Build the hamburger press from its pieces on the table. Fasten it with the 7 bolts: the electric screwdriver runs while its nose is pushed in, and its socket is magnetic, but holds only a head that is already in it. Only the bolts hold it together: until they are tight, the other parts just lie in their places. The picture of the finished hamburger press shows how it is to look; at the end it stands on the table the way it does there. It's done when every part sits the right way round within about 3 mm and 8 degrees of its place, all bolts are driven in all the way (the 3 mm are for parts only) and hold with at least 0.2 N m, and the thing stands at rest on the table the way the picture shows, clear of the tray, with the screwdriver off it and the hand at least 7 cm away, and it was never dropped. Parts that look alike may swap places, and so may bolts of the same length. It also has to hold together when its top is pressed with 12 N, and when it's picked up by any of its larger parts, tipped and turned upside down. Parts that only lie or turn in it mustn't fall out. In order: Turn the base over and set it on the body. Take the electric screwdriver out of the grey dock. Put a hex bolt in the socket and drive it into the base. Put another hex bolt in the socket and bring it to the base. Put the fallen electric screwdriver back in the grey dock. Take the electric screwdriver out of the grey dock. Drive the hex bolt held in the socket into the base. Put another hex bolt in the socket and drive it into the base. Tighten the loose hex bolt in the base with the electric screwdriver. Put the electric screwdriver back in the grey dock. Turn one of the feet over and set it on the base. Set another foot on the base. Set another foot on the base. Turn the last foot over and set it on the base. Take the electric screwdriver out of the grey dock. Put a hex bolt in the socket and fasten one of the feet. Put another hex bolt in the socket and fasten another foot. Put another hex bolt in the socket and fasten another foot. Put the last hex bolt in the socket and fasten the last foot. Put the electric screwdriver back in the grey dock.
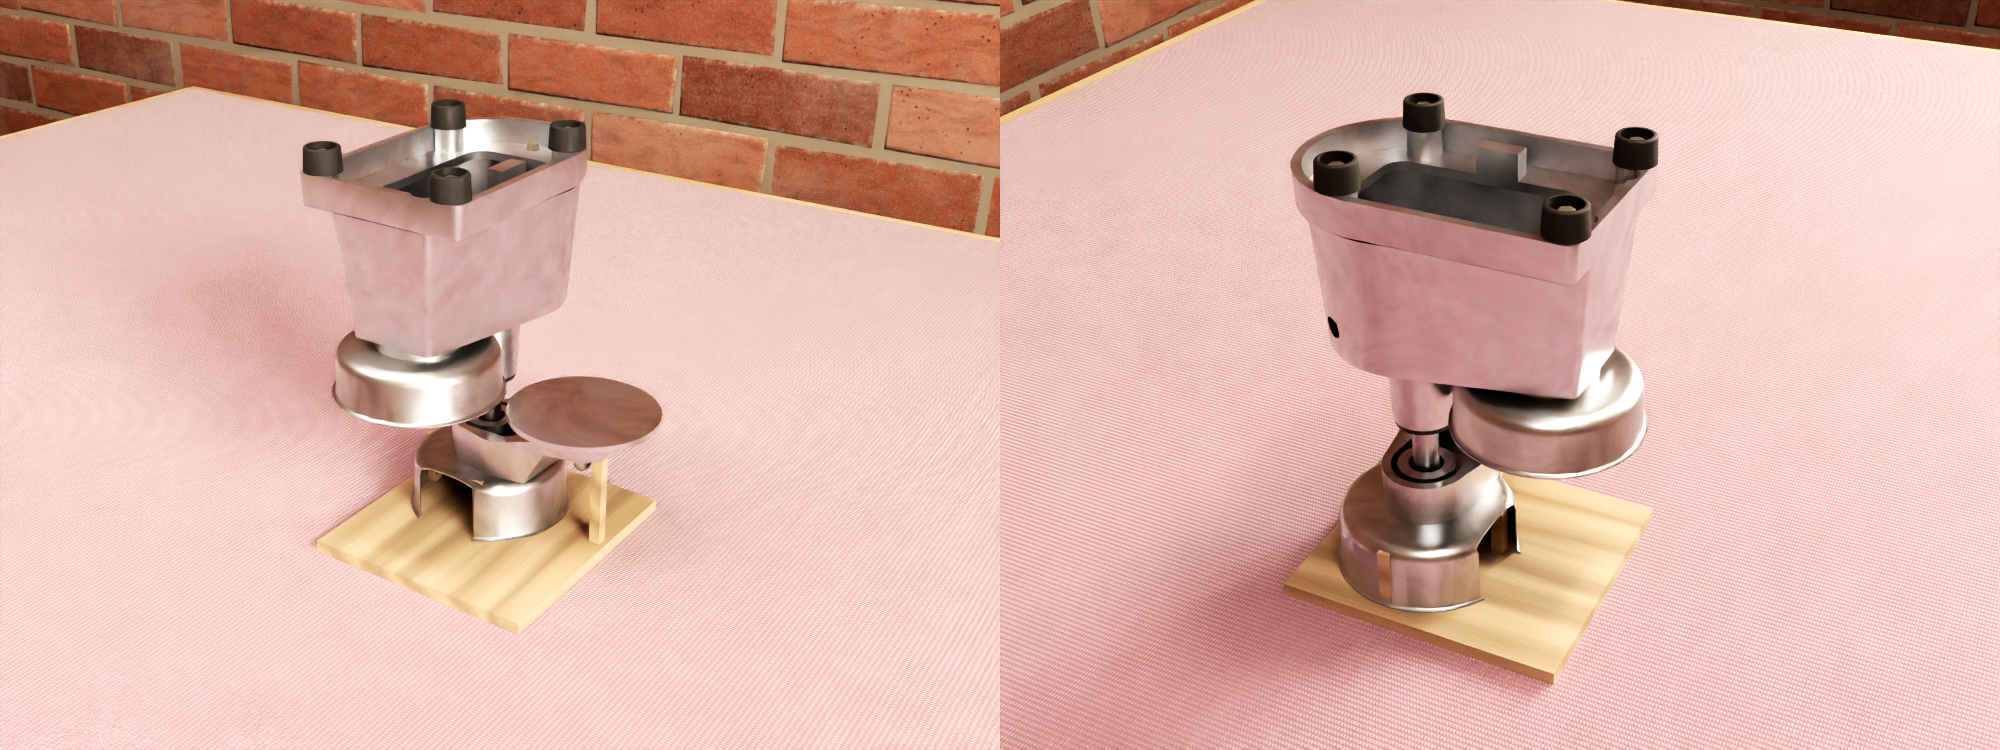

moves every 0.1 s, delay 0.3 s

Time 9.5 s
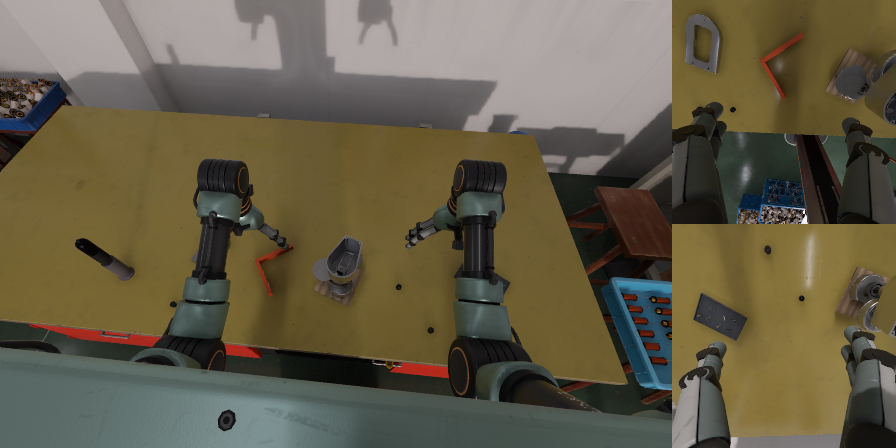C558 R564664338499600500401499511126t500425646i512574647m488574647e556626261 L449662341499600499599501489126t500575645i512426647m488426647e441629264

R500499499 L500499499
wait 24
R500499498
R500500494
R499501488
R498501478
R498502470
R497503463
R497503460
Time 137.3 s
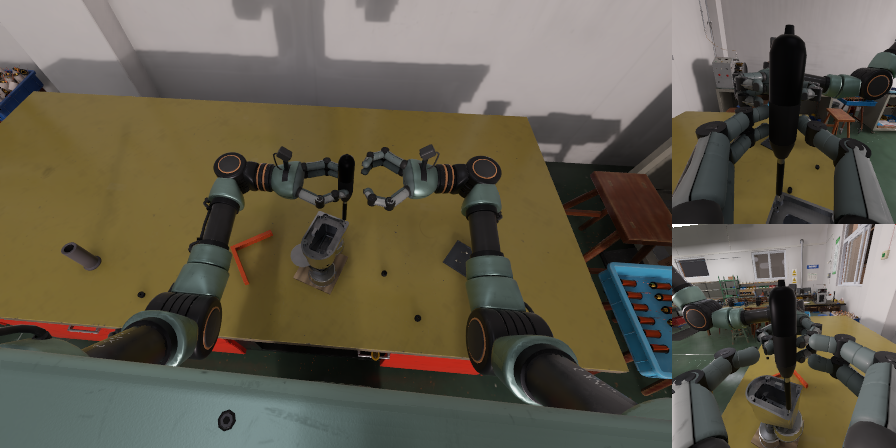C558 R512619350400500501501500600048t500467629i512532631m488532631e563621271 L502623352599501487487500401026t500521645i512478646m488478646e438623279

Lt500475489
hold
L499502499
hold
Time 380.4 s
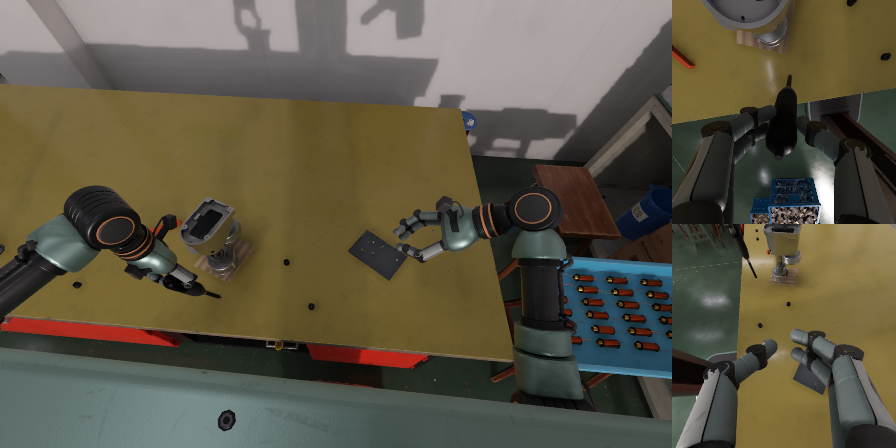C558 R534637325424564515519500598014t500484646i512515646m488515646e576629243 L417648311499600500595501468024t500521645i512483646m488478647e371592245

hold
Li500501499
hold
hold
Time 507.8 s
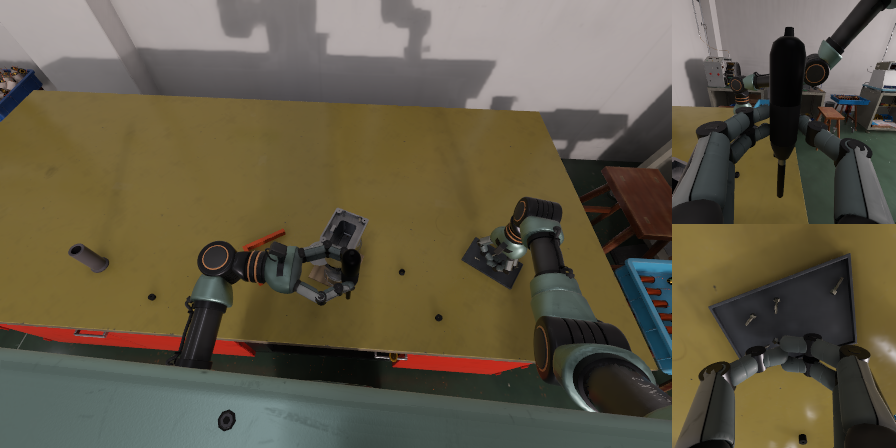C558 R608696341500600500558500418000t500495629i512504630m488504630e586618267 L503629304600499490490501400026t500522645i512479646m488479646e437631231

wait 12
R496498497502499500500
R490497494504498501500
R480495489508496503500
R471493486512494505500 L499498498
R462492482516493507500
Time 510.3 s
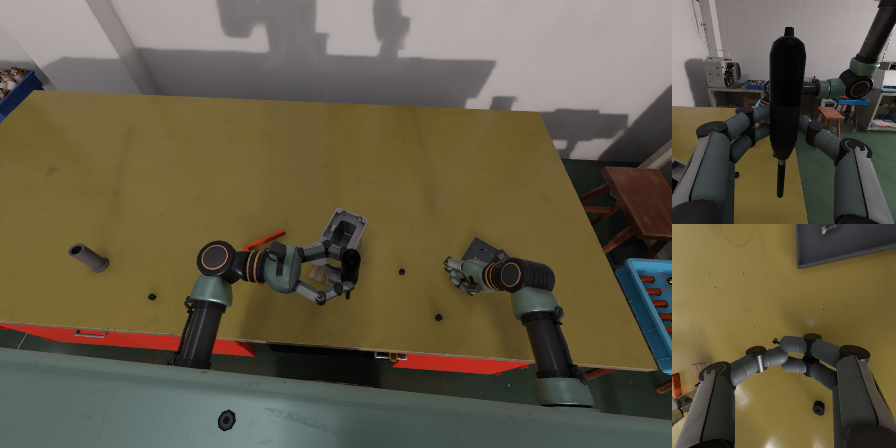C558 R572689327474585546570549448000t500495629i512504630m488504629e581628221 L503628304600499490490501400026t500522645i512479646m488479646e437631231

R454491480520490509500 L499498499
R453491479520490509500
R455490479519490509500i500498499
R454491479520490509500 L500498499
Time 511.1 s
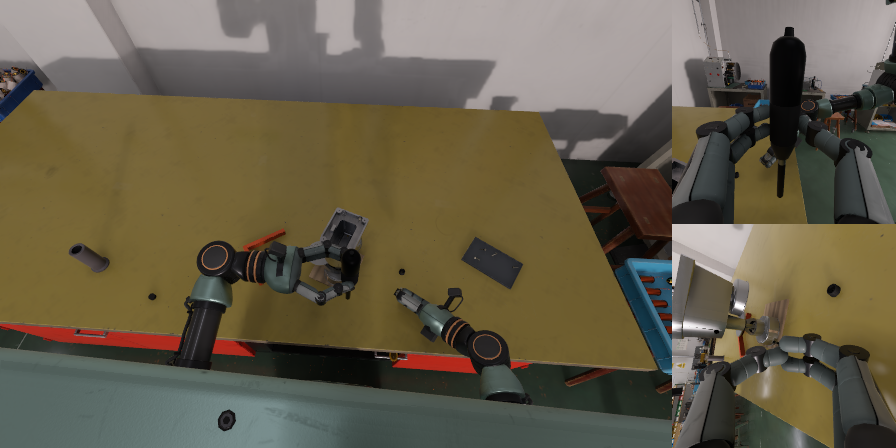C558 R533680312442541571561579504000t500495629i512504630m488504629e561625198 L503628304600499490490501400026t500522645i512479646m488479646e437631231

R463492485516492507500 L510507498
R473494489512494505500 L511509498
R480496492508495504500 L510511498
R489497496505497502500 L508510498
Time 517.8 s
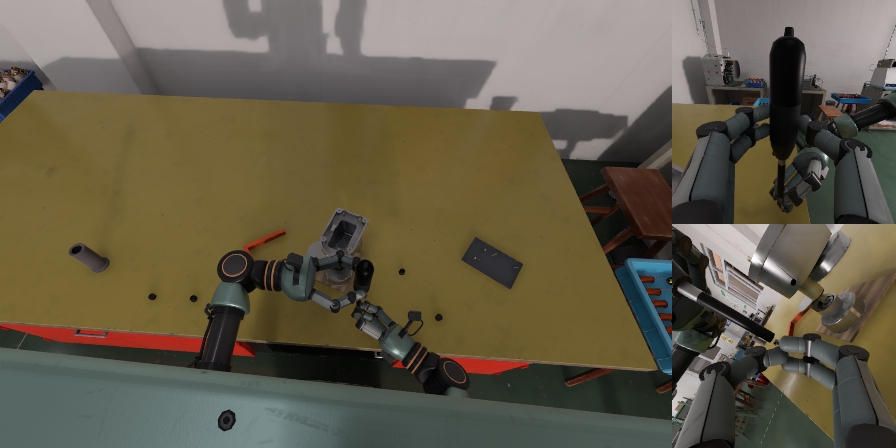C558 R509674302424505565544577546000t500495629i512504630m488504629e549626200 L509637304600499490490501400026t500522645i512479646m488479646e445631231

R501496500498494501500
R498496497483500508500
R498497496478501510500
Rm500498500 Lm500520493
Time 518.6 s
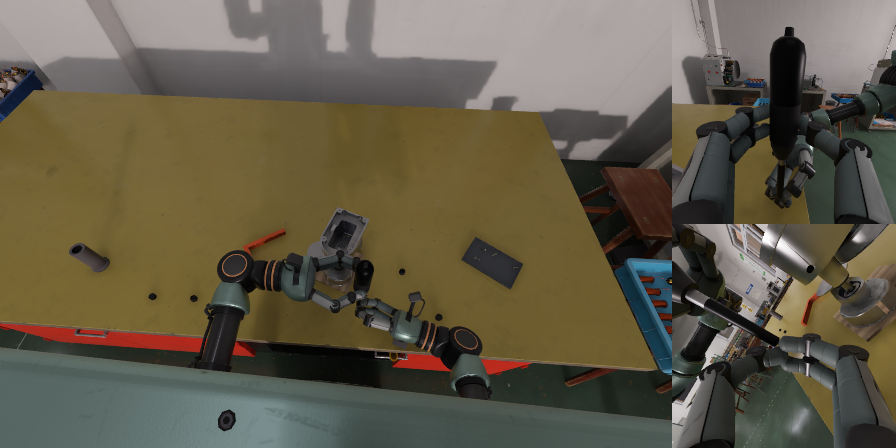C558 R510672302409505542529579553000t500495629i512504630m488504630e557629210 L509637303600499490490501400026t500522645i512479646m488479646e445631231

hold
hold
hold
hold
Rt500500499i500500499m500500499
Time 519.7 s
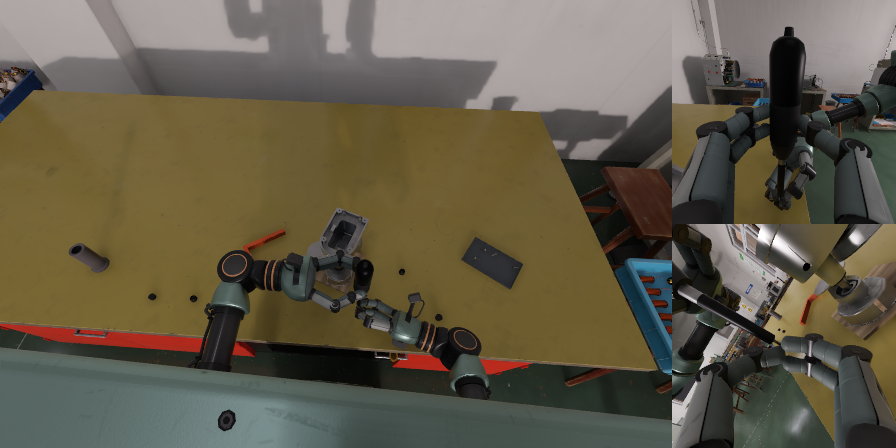C558 R510673302409506542530579553003t500489629i512509630m488509630e557630210 L509637303600499490490501400026t500522645i512479646m488479646e445631231

hold
hold
hold
hold
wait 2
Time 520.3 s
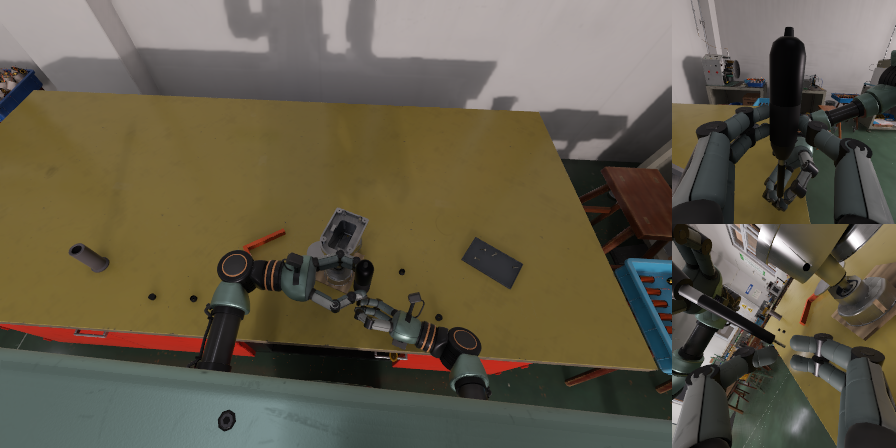C558 R510673302409505542529579553012t500485630i512514631m488514631e557630210 L509637303600499490490501400026t500522645i512479646m488479646e445631230

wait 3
R500500499 L500498499
R500502500 L500496499
R500504500 L500494499
R499505499 L500491499
R499505498m500501500 L499487499
R500505499501500500500 L499484498
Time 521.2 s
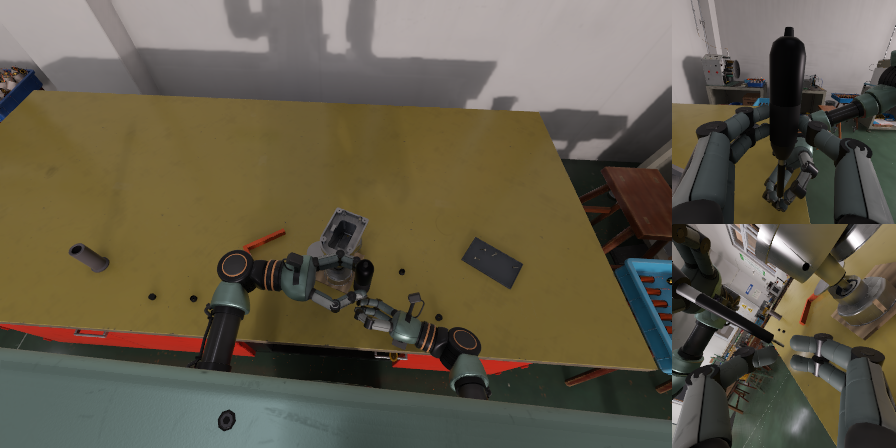C558 R510674302409505542529579553012t500485630i512514631m488514631e557630211 L509636304600499490490501400026t500522645i512479646m488479646e445631230

R501501501t500495500i500505500m500506500 L499480498
R501495504502499499500t500498500i500503500m500502500 L500476499
R502488508504498499500t500492500i500508500m500508500 L500472500
R503481512507497499500t500493501i500508500m500507500 L500470501t500476490
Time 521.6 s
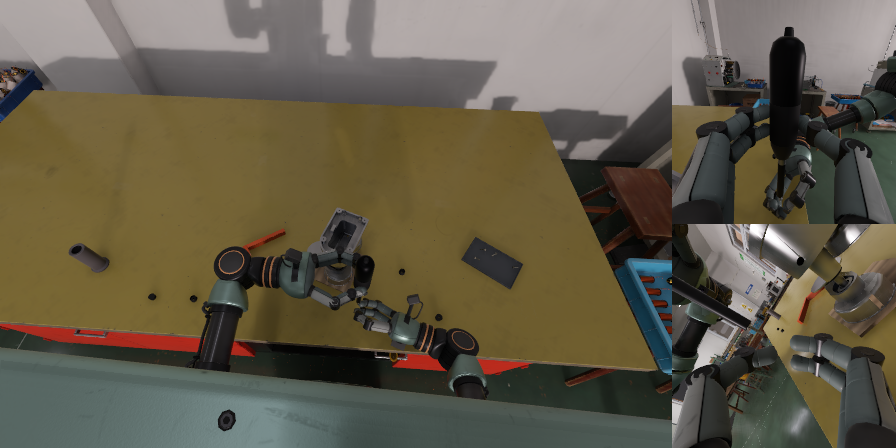C558 R510676302409505542529579554013t500485630i512514631m488514631e557630212 L509631303600499490490501400026t500522645i512479646m488479646e445631230

R504474516509496499500t500492501i500508500m500508500 L500472506
R505467520511495498500t500489500i500511500m500511500 L499476512
R506463525512495498500 L497483522
R506460528513494498500 L496489532500501499500
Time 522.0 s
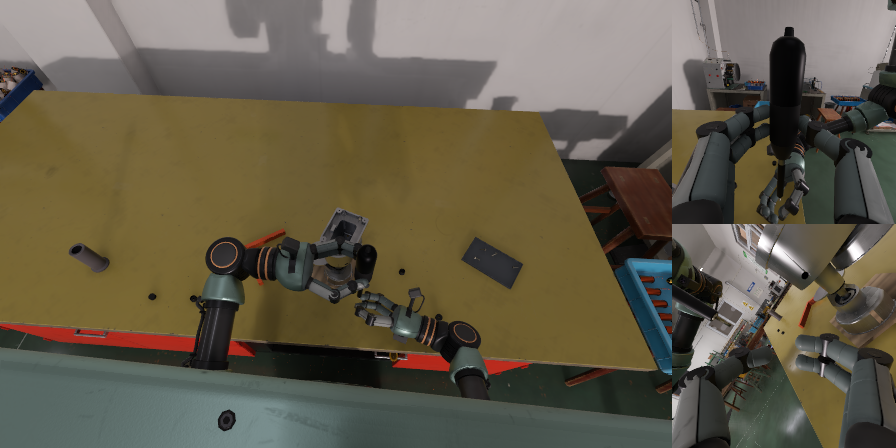C558 R511671306408503539529575560028t500477630i512522631m488522631e558631215 L509620304600499490490501400026t500522645i512479646m488479646e446631232

R505461529514493498500 L494495541
R505460529514493498500 L493497546500501500500
R504460529515493498500 L492499547
R503460529516493498500 L492499548
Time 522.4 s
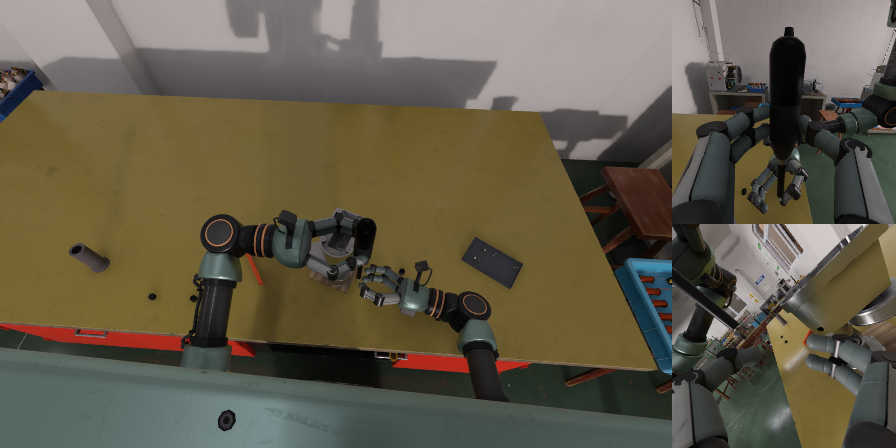C558 R513655316405500532525562574046t500468630i512531631m488531631e562632225 L508614315599498489489501401026t500522645i512479646m488479646e443632246

R504461530516493498500 L492499548500500500500
R507461530515493498500 L492498548500501500500
R508461532516493498500 L493499543
R509461533517493498500 L495500536
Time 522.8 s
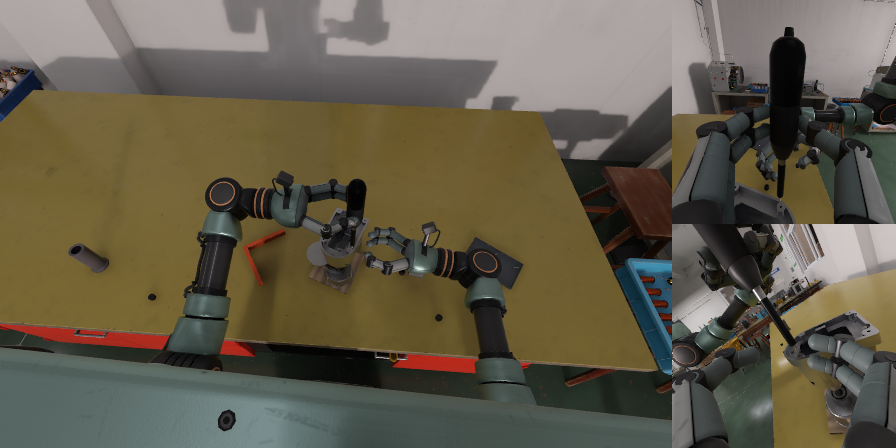C558 R515640328402498522519543588048t500467630i512532631m488532631e564631240 L505614335599498488488501401026t500522645i512479646m488479646e439629266

R508464533516493498500 L497501524
R507465532516492498500 L498501514
R501470528515493498500 L498501506
R493476522512495498500
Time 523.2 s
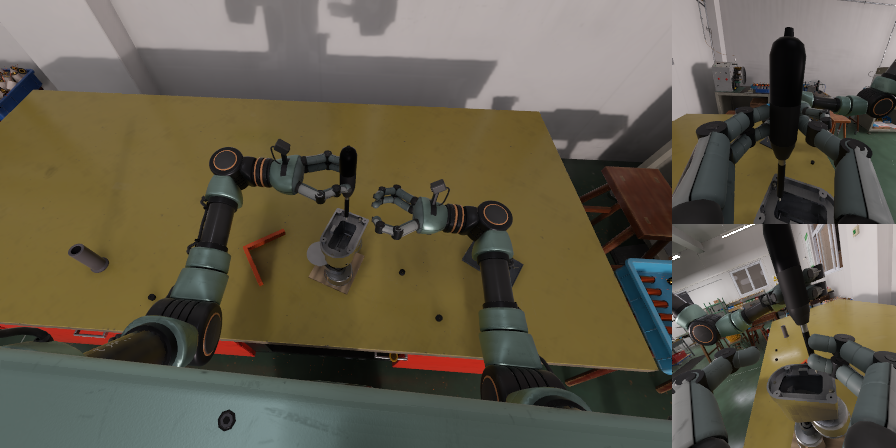C558 R518624341401497511510521597048t500467630i512532631m488532631e568626259 L503615352599498487487500401026t500522645i512479646m488479646e439622281

R485484514508497499500
R481491507505498499500
R482495502
R486498499
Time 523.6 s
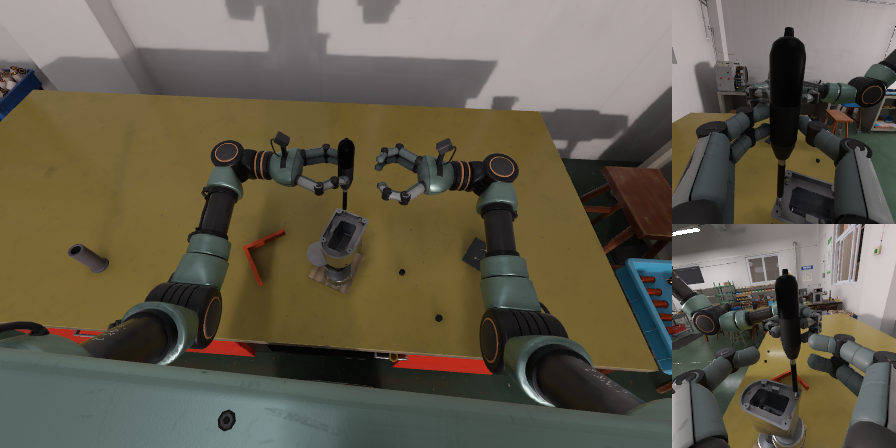C558 R518614352400499502502503600048t500467630i512532631m488532631e566618273 L502616355599498487487501401026t500522645i512479646m488479646e439621282

R493499498
hold
hold
hold
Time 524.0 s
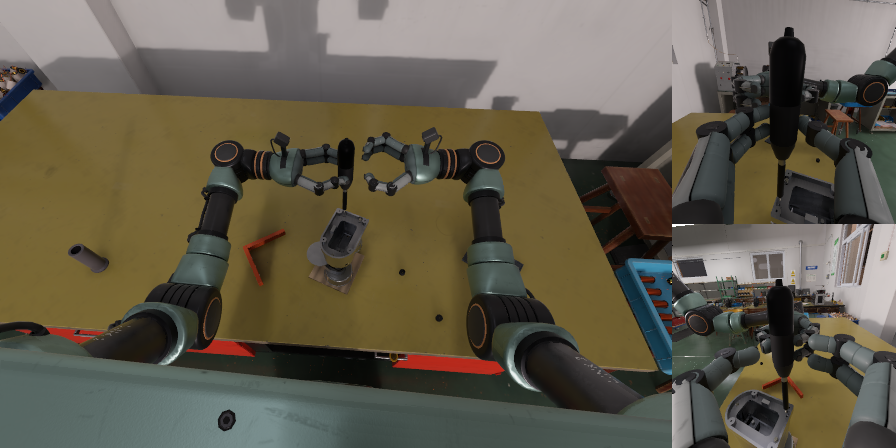C558 R512612354400499500500500600048t500467630i512532631m488532631e563618275 L502616355599499487487501401026t500522645i512479646m488479646e439621282

hold
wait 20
L500500498
L500502499
L500504499
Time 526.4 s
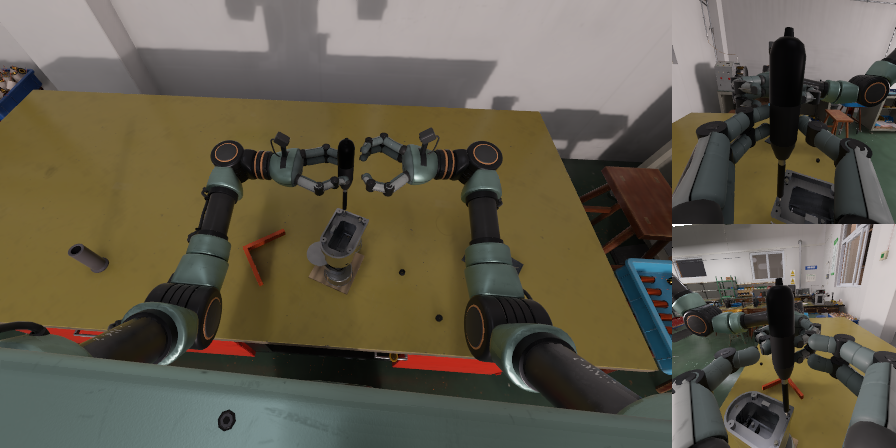C558 R511612354400499501501500600048t500467630i512532631m488532631e562618275 L502616355599499487487501401026t500522645i512479646m488479646e439621282

L500503499
L500502499
hold
hold
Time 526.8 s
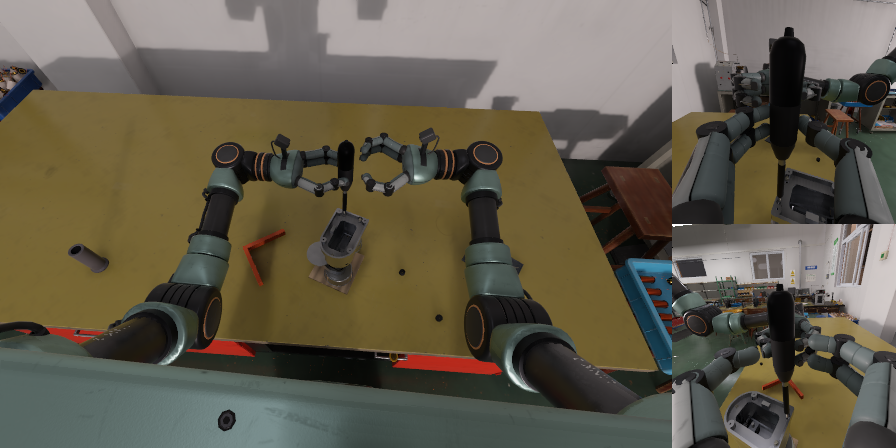C558 R511612354400499501501500600048t500467630i512532631m488532631e562618275 L502617355599498487487501401026t500522645i512479646m488479646e439621282

hold
hold
hold
hold
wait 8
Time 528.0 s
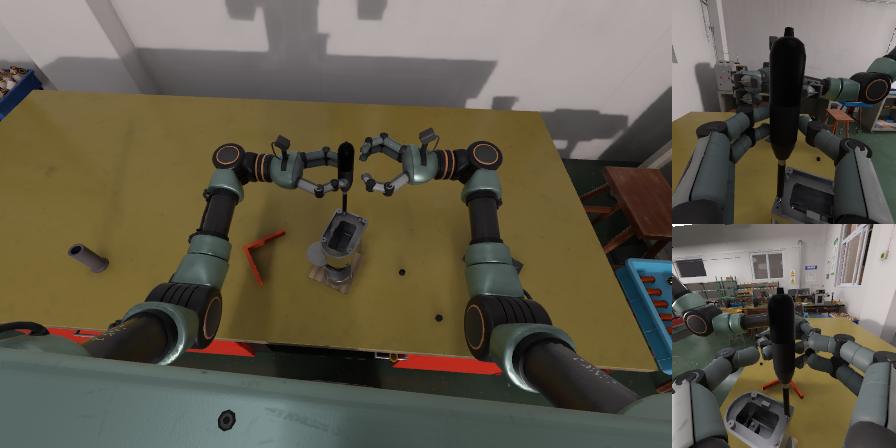C558 R511612354400499501501500600048t500467630i512532631m488532631e562618275 L502618355599499487487501401026t500522645i512479646m488479646e439621283

hold
L500500498
L500502498
L500503498
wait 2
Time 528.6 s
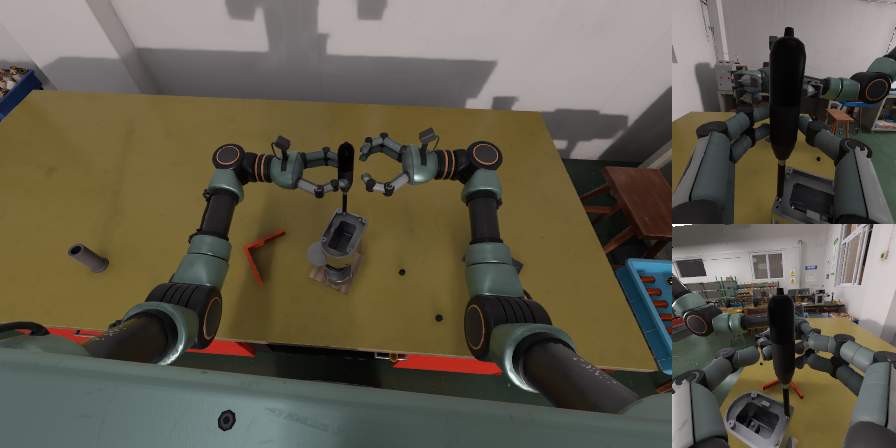C558 R511612354400499501501500600048t500467630i512532631m488532631e562618275 L502618355599499487487501401026t500522645i512479646m488479646e439621282

hold
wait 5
L500500499
L500502499
L500504498
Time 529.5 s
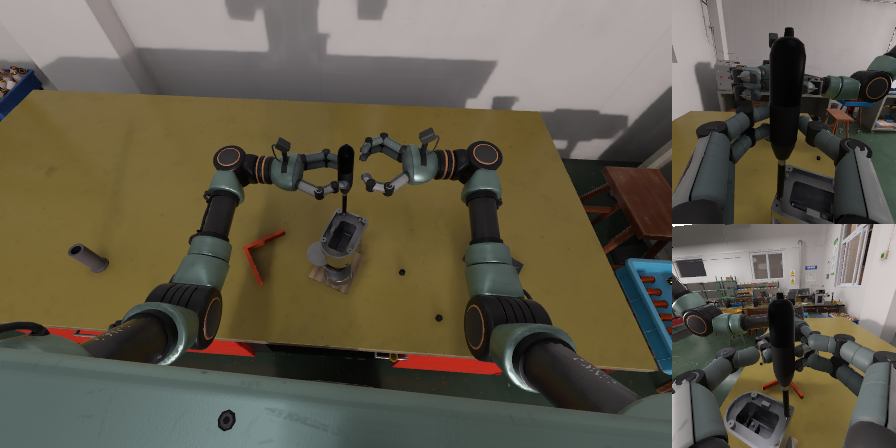C558 R511612354400499501501500600048t500467630i512532631m488532631e562618275 L502619355599499487487501401026t500522645i512479646m488479646e439621282

L500503498
hold
L500500499
hold
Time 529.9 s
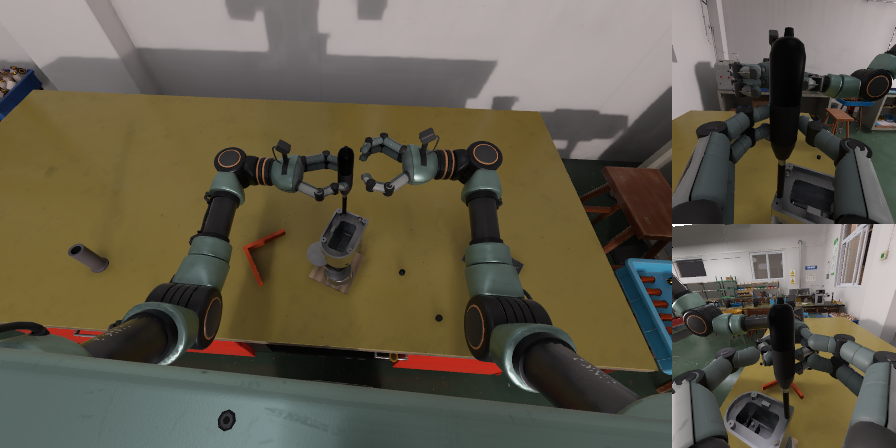C558 R511612354400499501501500600048t500467630i512532631m488532631e563618275 L502621355599498487487501401026t500522645i512479646m488479646e439621282

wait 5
Lm500520492
hold
hold
L500501498
L500502498
hold
L500502499500501501500
L500502499
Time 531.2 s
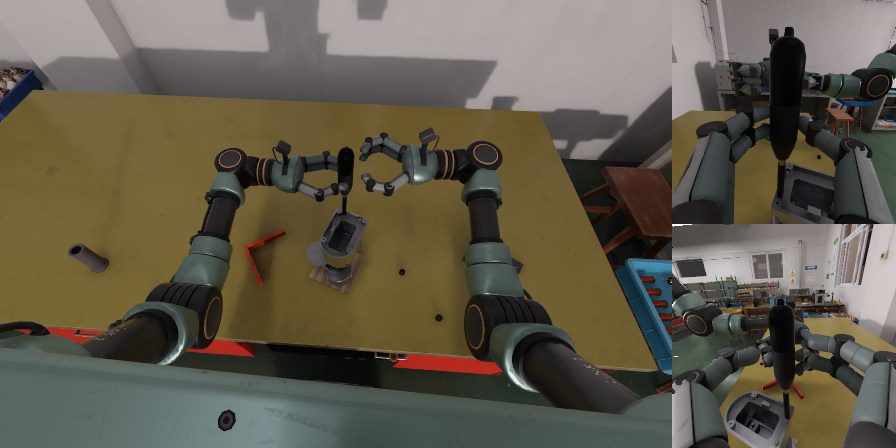C558 R511612354400499501501500600048t500467630i512532631m488532631e563618275 L502621355599498487487501401026t500522645i512479646m488479646e439621283

L500502499
L500503499
hold
hold
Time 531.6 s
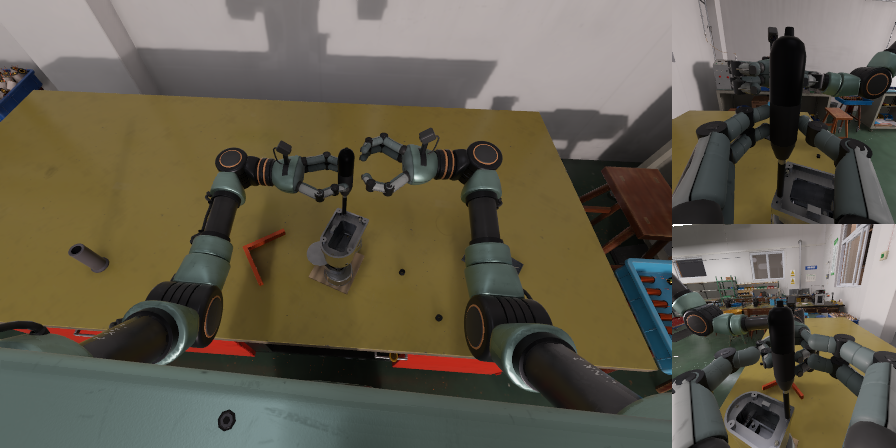C558 R511612354400499501501500600048t500467630i512532631m488532631e563618275 L502621355599499486486501401026t500522645i512479646m488479646e439621283

hold
L499503499
hold
hold
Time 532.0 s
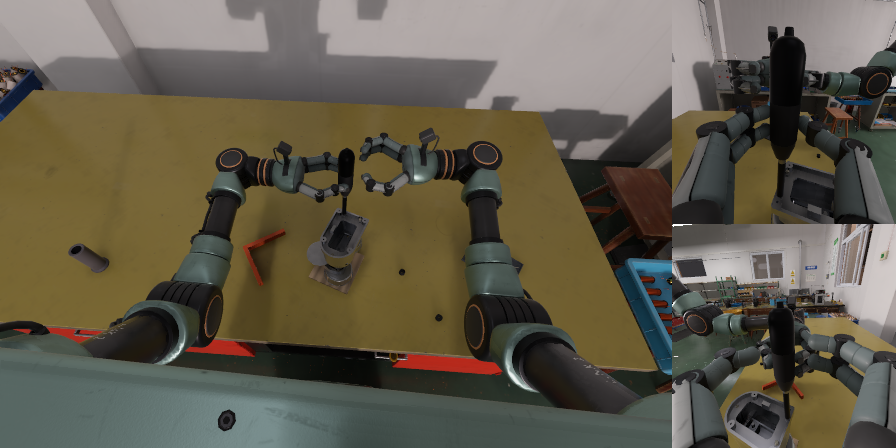C558 R511612354400499501501500600048t500467630i512532631m488532631e563618275 L502622355599499486486501401026t500522645i512479646m488479646e439621284

hold
hold
hold
hold
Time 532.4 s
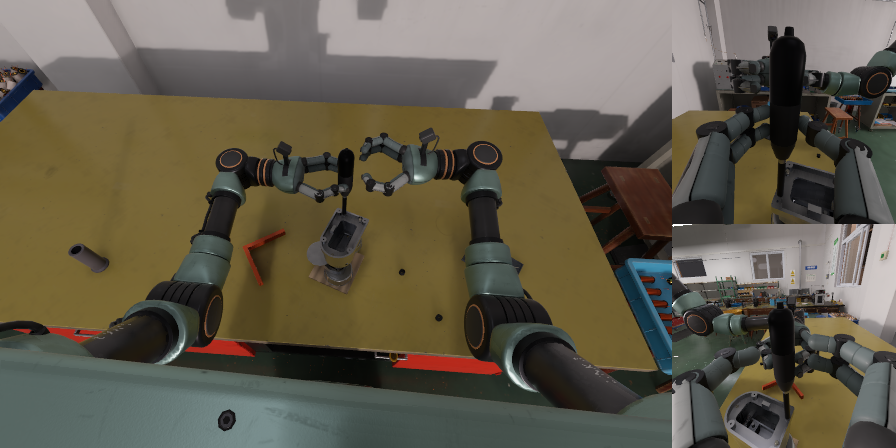C558 R511612354400499501501500600048t500467630i512532631m488532631e563618275 L502622355599499486486501401026t500522645i512479646m488479646e439621284

hold
hold
hold
hold
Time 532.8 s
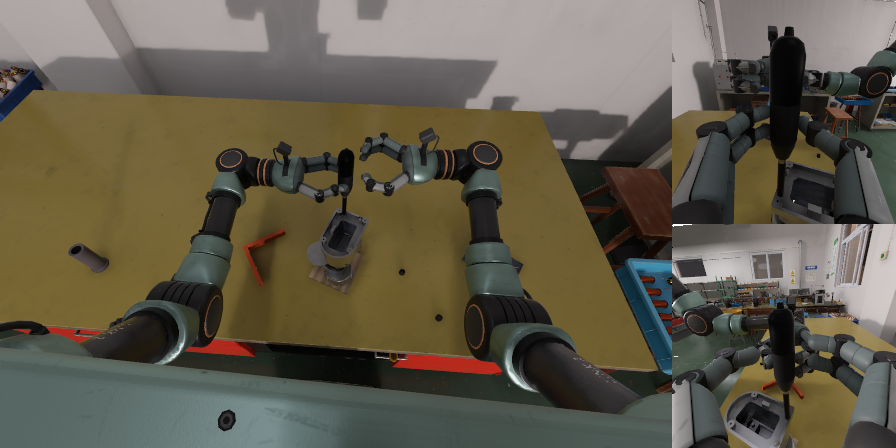C558 R511612354400499501501500600048t500467630i512532631m488532631e563618275 L502622355599499486486501401026t500522645i512479646m488479646e439621284

hold
hold
hold
hold
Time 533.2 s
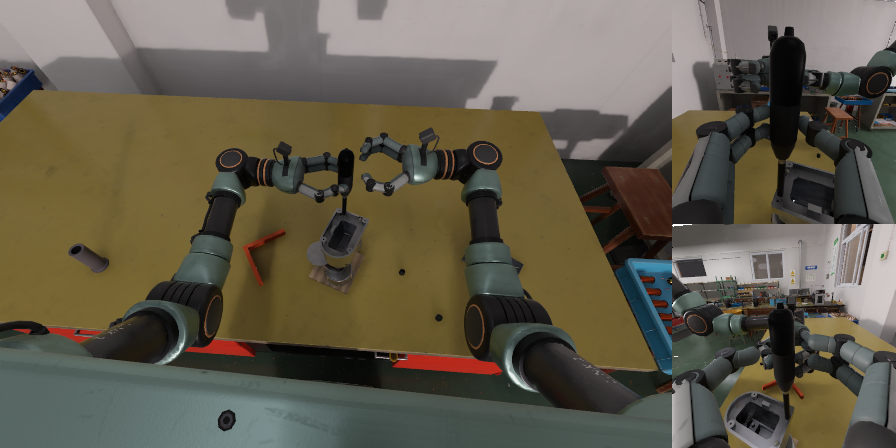C558 R511612354400499501501500600048t500467630i512532631m488532631e563618275 L502622355599499486486501401026t500522645i512479646m488479646e439621284

hold
L500502499
hold
hold
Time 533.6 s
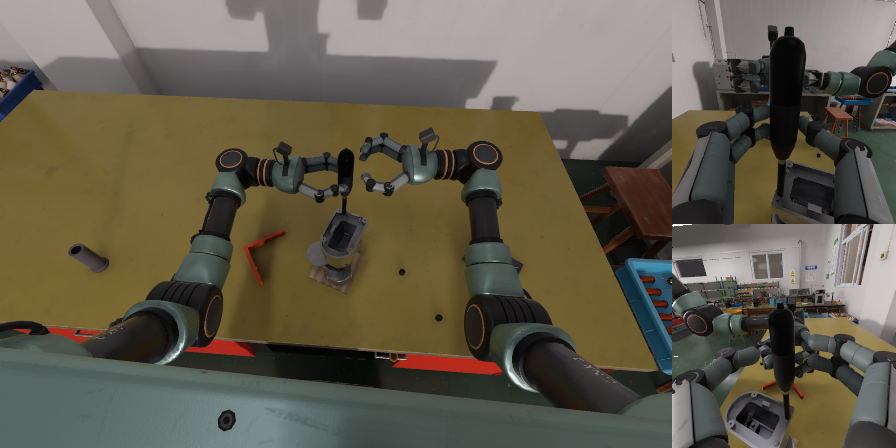C558 R511612354400499501501500600048t500467630i512532631m488532631e563618275 L502622355599499486486501401026t500522645i512479646m488479646e439621284

hold
hold
R499499499
R495499498
